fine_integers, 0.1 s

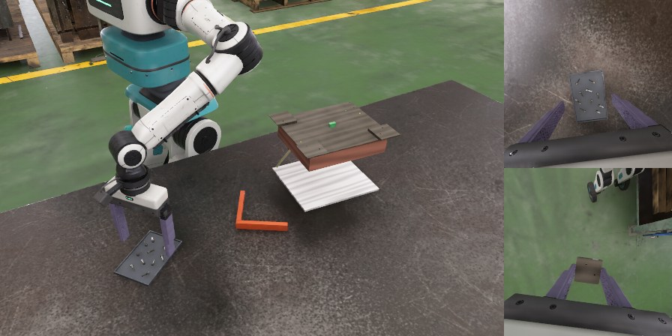R 539 -457 277, 0 0 -100, 48 88 0, 58. L 385 505 56, 0 0 -100, 42 -91 0, 114. Base. Camera 694 1205 802, -54 -59 -59, -74 68 0
53851,-45663,27733,-7811,-30420,36,5829,38493,50507,5619,30675,6717,-62,11420,0,0,0

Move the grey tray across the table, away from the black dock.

53847,-45658,27741,-7811,-30420,35,4833,38504,50225,3819,30704,6584,-62,11420,0,1,3
